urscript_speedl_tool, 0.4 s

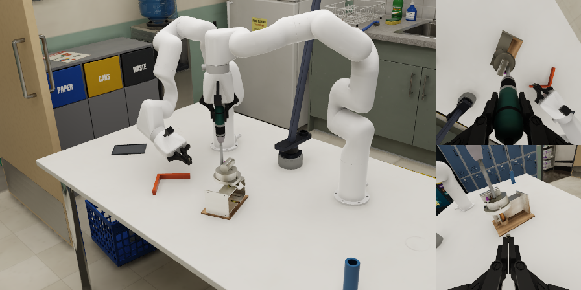R -159 838 1694, 65 29 -70, -76 28 -59, 2. L -23 618 1581, -1 100 -1, -100 -1 3, 33. Camera 953, -2 42 91, 100 5 0

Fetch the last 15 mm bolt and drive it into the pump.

speedl(in_tool([0.026, 0.002, 0.103, 0.03, 0.16, -0.59]), a=5) # right
rq_move(255) # right
speedl(in_tool([0.000, 0.000, 0.000, 0.00, 0.00, 0.00]), a=5) # left
rq_move(255) # left
